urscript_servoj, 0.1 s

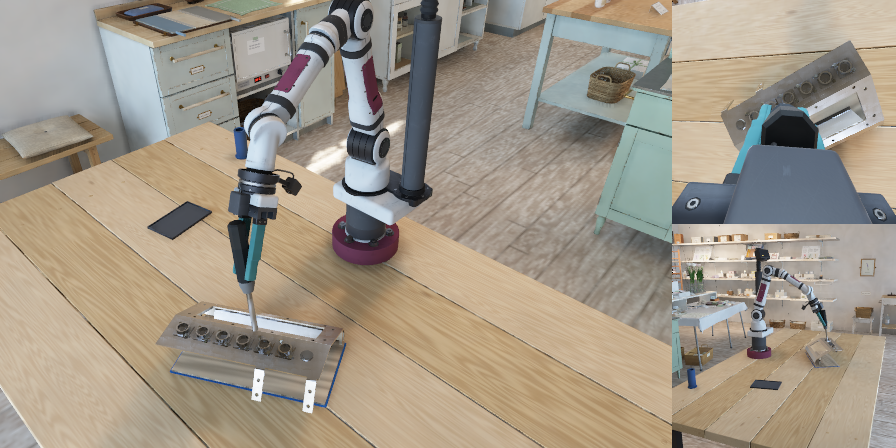R joints -8 9 112 4 36 -4, 439 92 247, 45 19 -87, -7 -97 -24, 28. Camera 838 678 850, -59 -55 -59, -68 73 0
servoj([-0.1438, 0.1656, 1.9578, 0.0695, 0.6202, -0.0630])
rq_move(166)

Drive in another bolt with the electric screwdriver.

servoj([-0.1249, 0.1409, 1.9965, 0.1315, 0.6015, -0.1187])
rq_move(255)
